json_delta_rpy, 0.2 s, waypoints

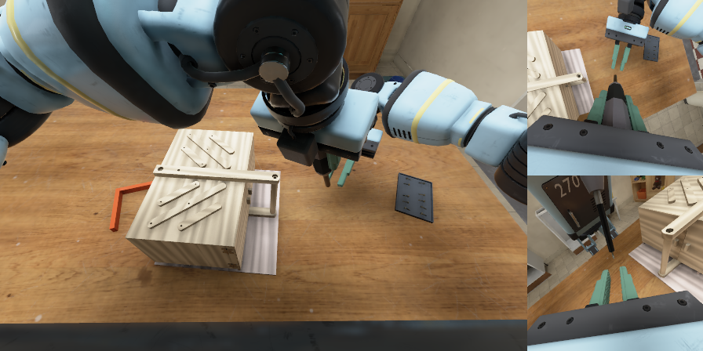R 477 -156 174, -78 41 -47, 53 84 -13, 18. L 402 -82 323, 29 -33 -90, -53 -84 13, 29. Base. Camera 188 -1 548, 62 0 -78, -1 -100 0

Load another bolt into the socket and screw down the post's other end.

{"right": {"position": {"x": 9.7, "y": -12.6, "z": 2.9}, "rotation": {"roll": 0.2, "pitch": -1.6, "yaw": 2.8}}, "left": {"position": {"x": 3.7, "y": 21.2, "z": 13.0}, "rotation": {"roll": 1.0, "pitch": 1.0, "yaw": 0.1}, "grip": 0.00}}
